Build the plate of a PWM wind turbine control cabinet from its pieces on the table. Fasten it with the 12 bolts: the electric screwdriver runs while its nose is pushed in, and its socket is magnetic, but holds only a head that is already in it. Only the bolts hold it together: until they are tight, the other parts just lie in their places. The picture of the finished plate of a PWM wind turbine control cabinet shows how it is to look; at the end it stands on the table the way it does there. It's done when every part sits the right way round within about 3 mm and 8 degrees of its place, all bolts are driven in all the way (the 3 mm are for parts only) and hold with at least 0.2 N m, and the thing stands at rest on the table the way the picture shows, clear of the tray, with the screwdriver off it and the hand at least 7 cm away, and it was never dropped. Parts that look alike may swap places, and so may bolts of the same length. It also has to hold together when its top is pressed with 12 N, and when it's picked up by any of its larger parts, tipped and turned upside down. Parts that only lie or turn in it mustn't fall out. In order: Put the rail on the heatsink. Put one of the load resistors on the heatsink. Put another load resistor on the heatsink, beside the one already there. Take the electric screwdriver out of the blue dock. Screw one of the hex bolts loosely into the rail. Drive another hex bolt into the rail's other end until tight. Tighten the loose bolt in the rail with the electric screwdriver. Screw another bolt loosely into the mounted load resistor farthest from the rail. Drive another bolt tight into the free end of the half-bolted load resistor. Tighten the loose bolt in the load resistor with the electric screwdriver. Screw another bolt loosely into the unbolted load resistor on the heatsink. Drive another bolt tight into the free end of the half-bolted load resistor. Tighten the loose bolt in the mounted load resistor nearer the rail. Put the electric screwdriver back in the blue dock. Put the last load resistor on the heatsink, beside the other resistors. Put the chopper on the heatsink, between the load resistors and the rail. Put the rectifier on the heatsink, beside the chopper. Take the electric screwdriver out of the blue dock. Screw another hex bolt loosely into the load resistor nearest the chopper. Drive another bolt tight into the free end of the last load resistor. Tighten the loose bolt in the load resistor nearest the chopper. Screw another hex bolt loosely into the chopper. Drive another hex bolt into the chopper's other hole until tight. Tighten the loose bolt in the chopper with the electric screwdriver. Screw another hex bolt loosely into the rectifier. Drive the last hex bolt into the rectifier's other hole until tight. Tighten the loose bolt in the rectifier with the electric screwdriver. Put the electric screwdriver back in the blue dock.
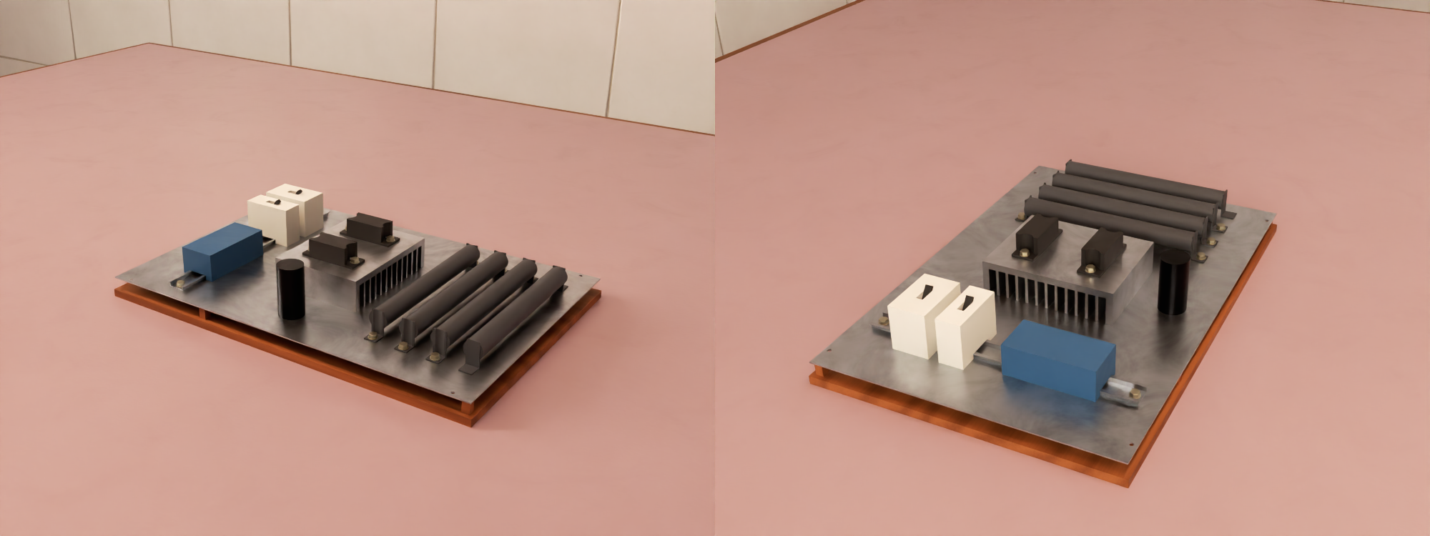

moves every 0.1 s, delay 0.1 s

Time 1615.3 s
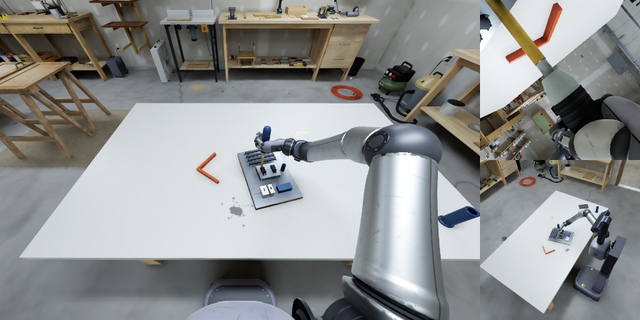C550 R524617377463508593409516462000t514555598i517560605m504532602r490544600e566553296 E500550

R499496499
R499495499
hold
Rt501510494
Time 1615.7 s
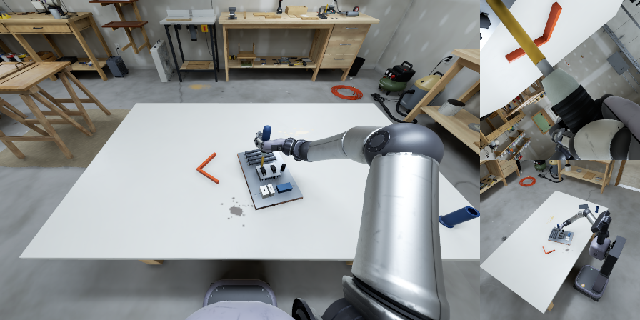C550 R524617377463508593409516462000t514555598i517560605m504532602r490544600e566552296 E500550

R499498499
R499499499
R499500500
hold
R499501500
R499501499
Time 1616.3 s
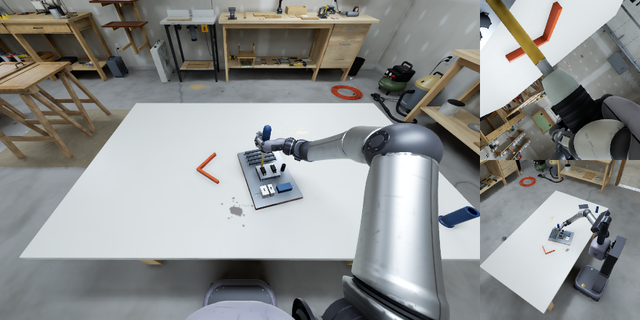C550 R524617377463507593409516462000t514555598i517560605m504532602r490544600e566552296 E500550

hold
hold
hold
hold
hold
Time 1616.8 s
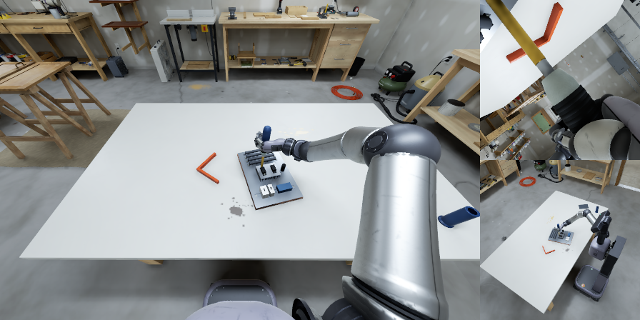C550 R524618377463507593409516462000t514555598i517560605m504532602r490544600e566553296 E500550

R498499499
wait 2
R499499499
hold
R499498499
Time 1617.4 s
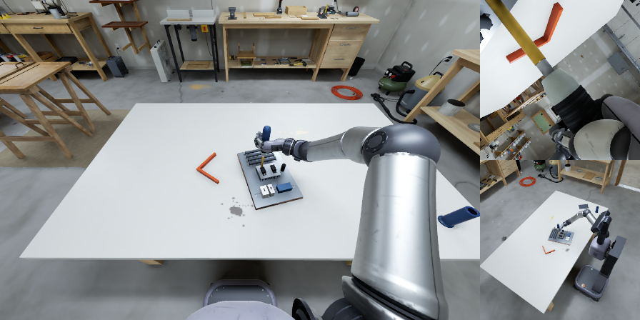C550 R524618378463508593409516462000t514555598i517560605m504532602r490544600e565553296 E500550

R499497499
R499496499
R499495499
hold
hold
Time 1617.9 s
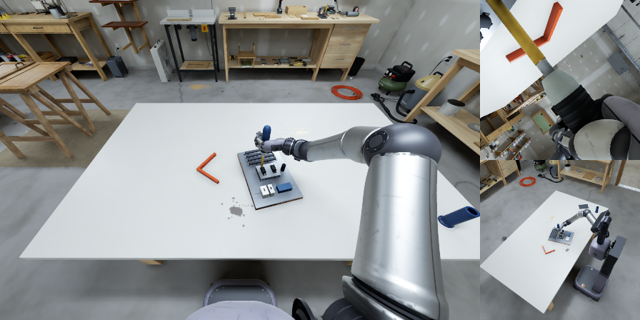C550 R524617377463508593409516462000t514555598i517560605m504532602r490544600e565553296 E500550

hold
R498499498
R498500498
R498501498
R499501498
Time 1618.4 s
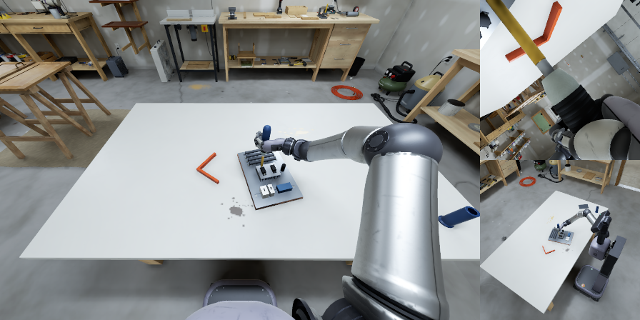C550 R523617377463507593409516462000t514555598i517560605m504532602r490544600e565552296 E500550

R499501499
hold
hold
hold
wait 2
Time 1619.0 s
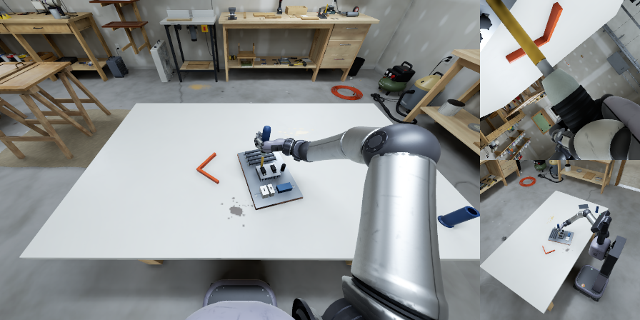C550 R523618377463508593409516462000t514555598i517560605m504532602r490544600e565553296 E500550

hold
hold
hold
R499499499
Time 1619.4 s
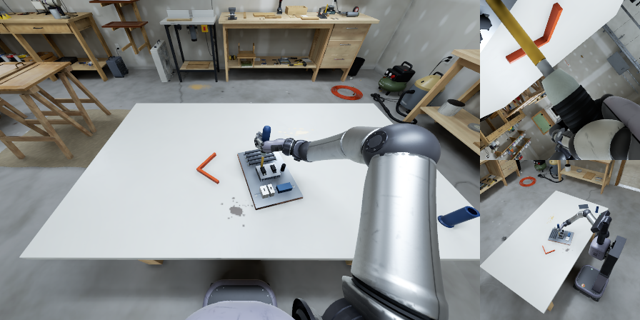C550 R523618377463508593409516462000t514555598i517560605m504532602r490544600e565553296 E500550

R499498499
R499497499
R500496499
R500495499
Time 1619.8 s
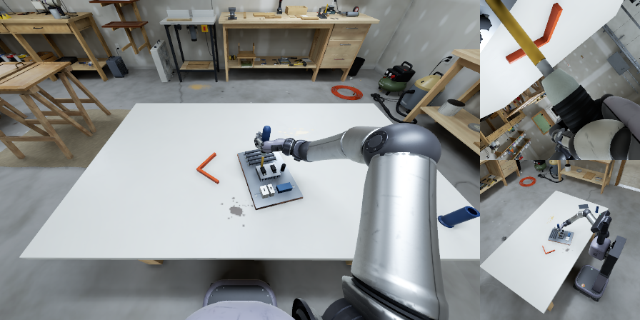C550 R523618377463508593409516462000t514555598i517560605m504532602r490544600e565553296 E500550

hold
hold
R499498499
R499500500
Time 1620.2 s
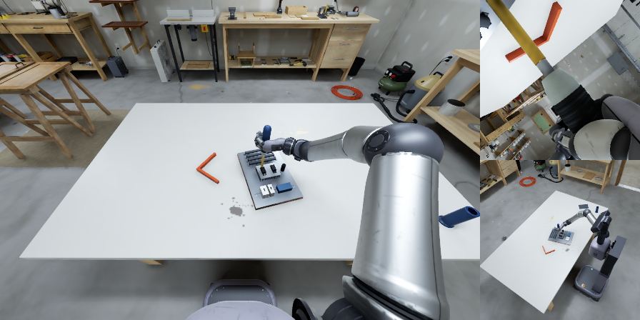C550 R524617377463508593409516462000t514555598i517560605m504532602r490544600e566552296 E500550

R499501500
R498502499
hold
hold
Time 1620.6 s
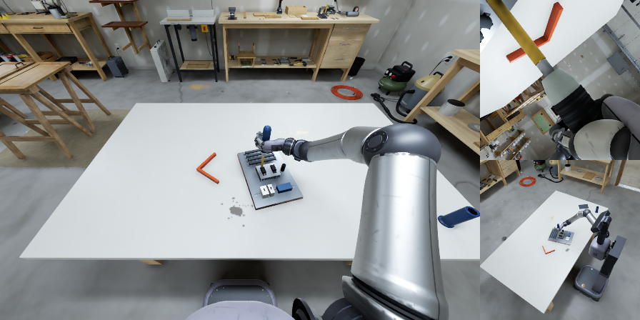C550 R524618378463507593409516462000t514555598i517560605m504532602r490544600e565553296 E500550

hold
hold
hold
hold
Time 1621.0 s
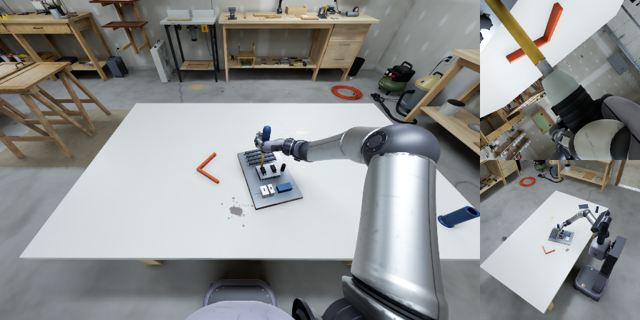C550 R524618377463508593409516462000t514555598i517560605m504532602r490544600e565553296 E500550

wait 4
R499498499
R499497499
R499496499
R499495499
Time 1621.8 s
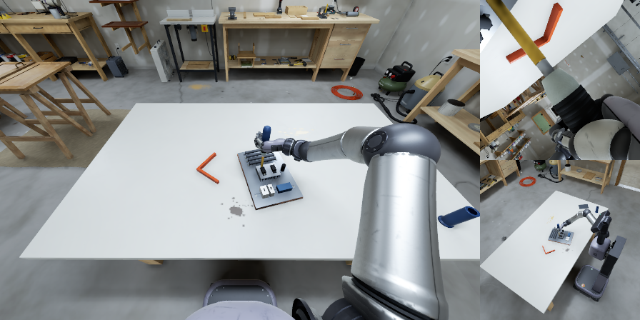C550 R524618377463508593409516462000t514555598i517560605m504532602r490544600e565553296 E500550

hold
Rt500510494
R500499499
hold
R500501498
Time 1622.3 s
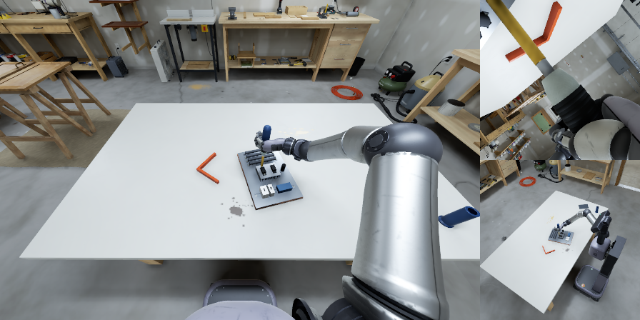C550 R524617377463507593409516462000t514555598i517560605m504532602r490544600e565552296 E500550

R500501498
R499501498
hold
hold
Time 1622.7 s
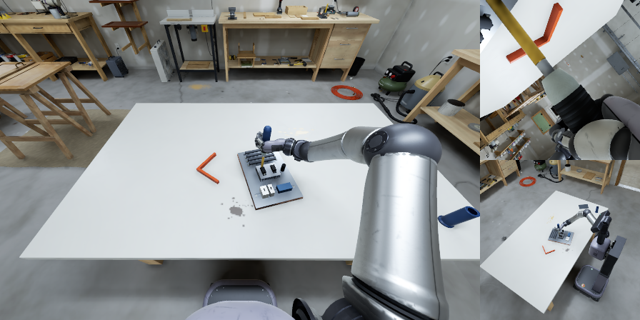C550 R524618377463507593409516462000t514555598i517560605m504532602r490544600e566553296 E500550

hold
R499499499
hold
hold
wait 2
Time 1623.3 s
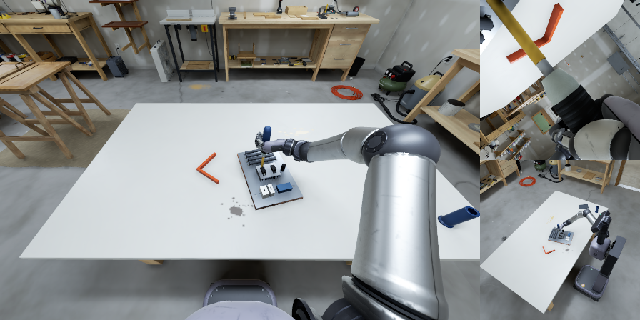C550 R524618377463507593409516462000t514555598i517560605m504532602r490544600e565553296 E500550

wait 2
R499499499
hold
R499500499
R499500499
R498500499
hold
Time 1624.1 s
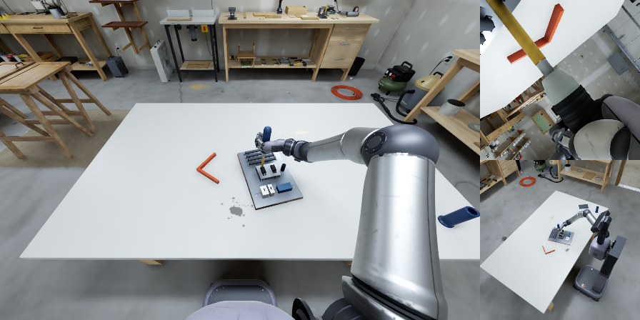C550 R524618377463507593409516462000t514555598i517560605m504532602r490544600e565553296 E500550

hold
hold
hold
hold
hold
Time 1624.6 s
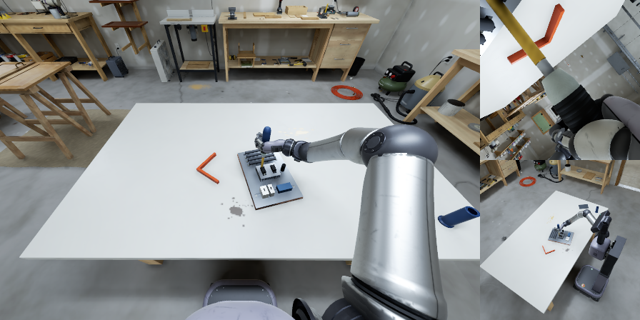C550 R524619378463507593409516462000t514555598i517560605m504532602r490544600e565554297 E500550

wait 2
R499499499
R499500499
R499501499
R499501500
R498502500
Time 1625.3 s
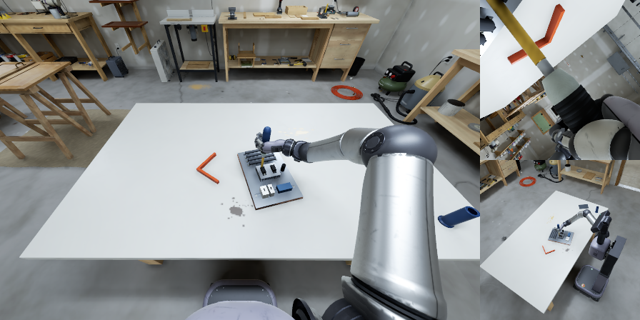C550 R524619378463507593409516462000t514555598i517560605m504532602r490544600e565554297 E500550

R498504500
R499505500
R499506500
hold
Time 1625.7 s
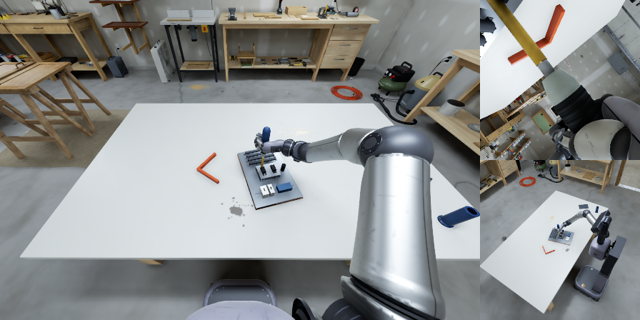C550 R524619378463508593409516462000t514555598i517560605m504532602r490544600e565555297 E500550

R500505500
R500505500
Rt501510494
hold
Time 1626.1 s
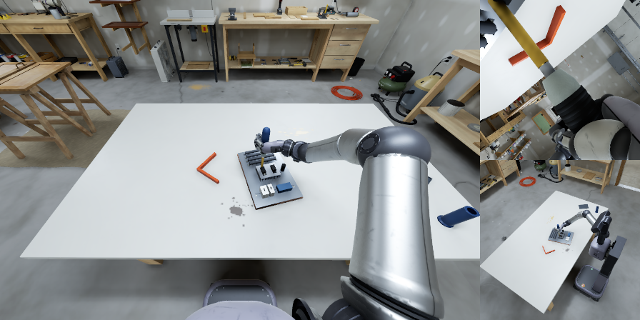C550 R524620378463508593409516462000t514555598i517560605m504532602r490544600e565555298 E500550

R500505500
hold
hold
R500505499
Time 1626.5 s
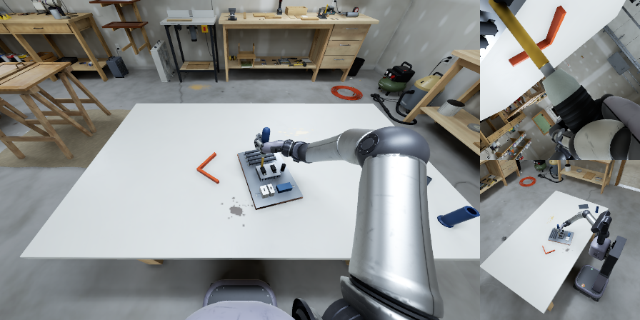C550 R524620379463508593409516462000t514555598i517560605m504532602r490544600e565555298 E500550

hold
R500505499
R500506500
hold
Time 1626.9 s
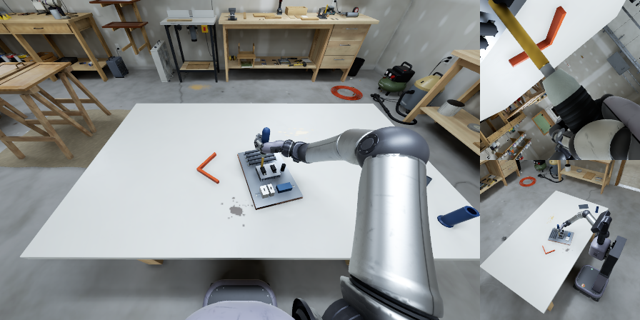C550 R524621379463508593409516462000t514555598i517560605m504532602r490544600e565555298 E500550

R500506500
hold
R500506500
hold
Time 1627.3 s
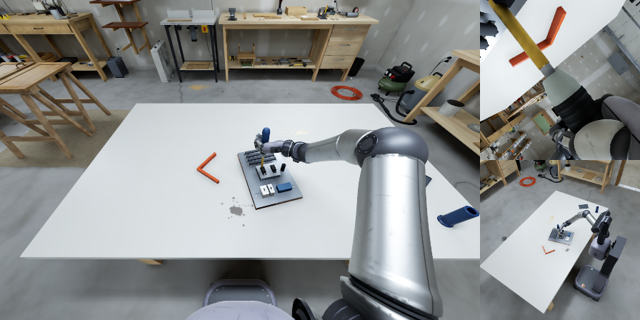C550 R524621379463509593409516462000t514555598i517560605m504532602r490544600e565556298 E500550

hold
hold
hold
hold
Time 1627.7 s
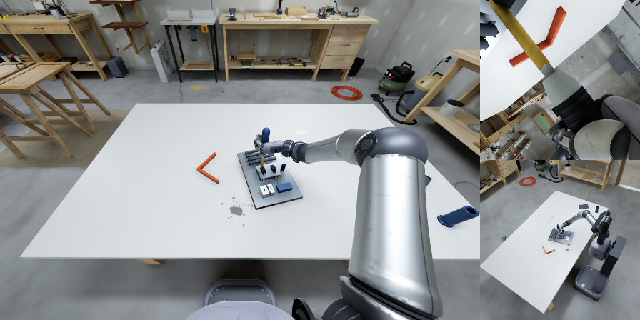C550 R524621379463509592409516462000t514555598i517560605m504532602r490544600e565556298 E500550

hold
hold
hold
hold
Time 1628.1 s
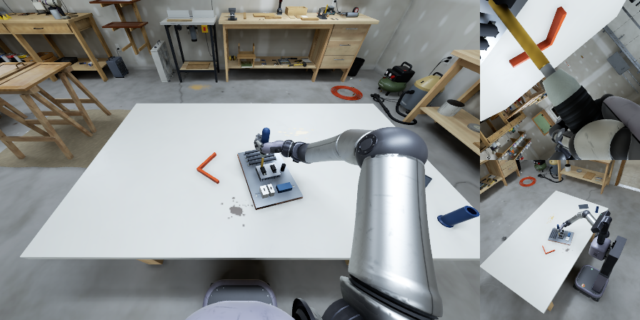C550 R524621379463509592409516462000t514555598i517560605m504532602r490544600e565556298 E500550

hold
hold
hold
hold
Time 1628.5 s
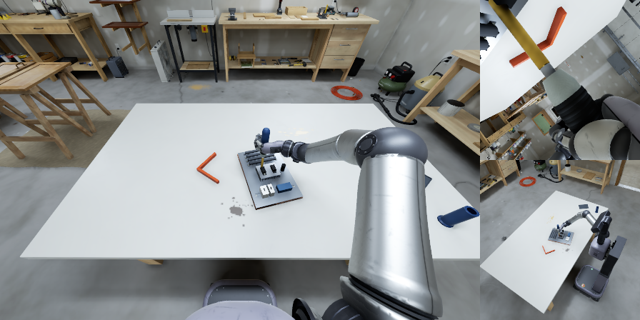C550 R524621379463509592409516462000t514555598i517560605m504532602r490544600e565556298 E500550

hold
hold
hold
hold
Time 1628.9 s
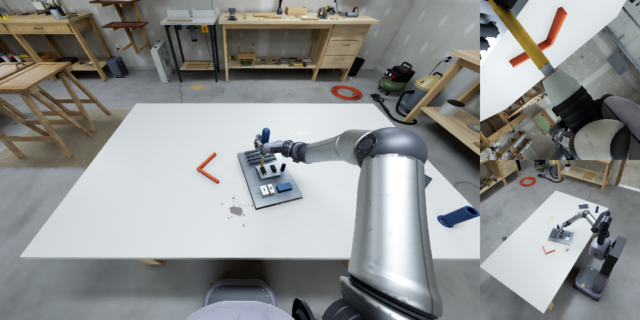C550 R524621379463509592409516462000t514555598i517560605m504532602r490544600e565556298 E500550

hold
hold
hold
hold
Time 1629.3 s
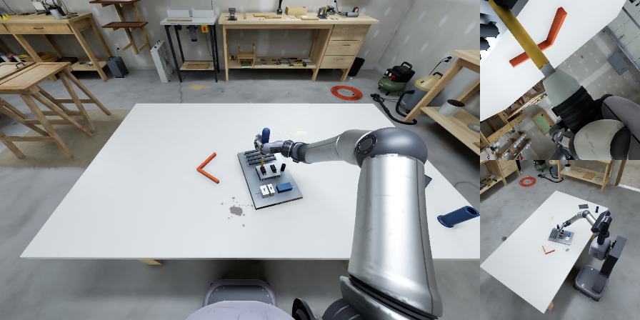C550 R523621379463508592409516462000t514554599i517560605m504532602r490544600e564556298 E500550

hold
hold
hold
hold
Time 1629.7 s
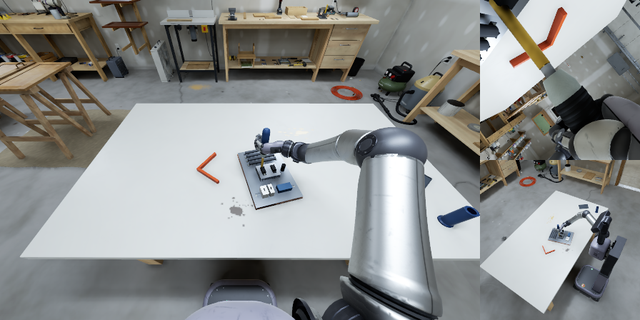C550 R524621379463508592409516462000t514555598i517560605m504532602r490544600e565556298 E500550

hold
Rt502510494
hold
hold
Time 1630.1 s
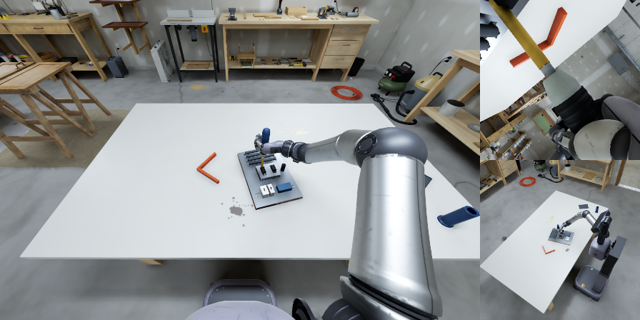C550 R524621379463508593409516462000t514555598i517560605m504532602r490544600e565556298 E500550

hold
R500503499
R500501499
R501498498
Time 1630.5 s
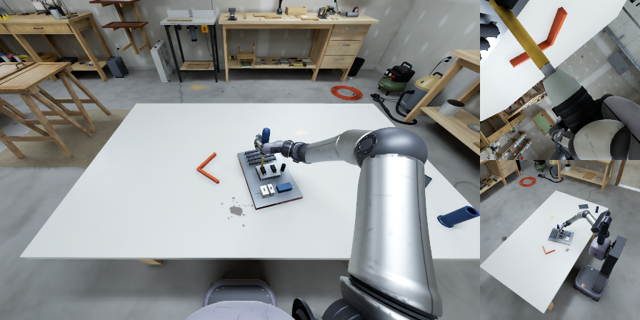C550 R524621379463508593409516462000t514555598i517560605m504532602r490544600e565556298 E500550

R500495498t501510495
R500492498
R499489499t501511494
R499483500t501513492
